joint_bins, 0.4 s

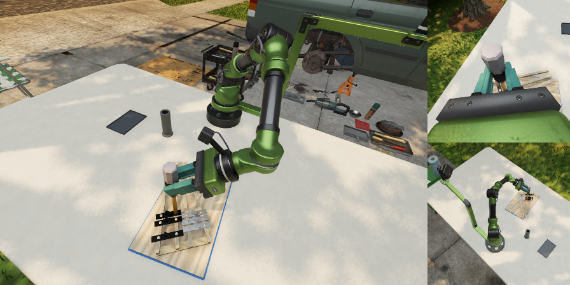R joints -48 46 -27 78 -67 80 -92, 527 99 180, 41 -76 -50, -88 -47 0, 29. Camera 721 275 562, -66 -29 -69, -47 88 8

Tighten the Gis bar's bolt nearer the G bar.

128 128 128 128 128 128 129 1
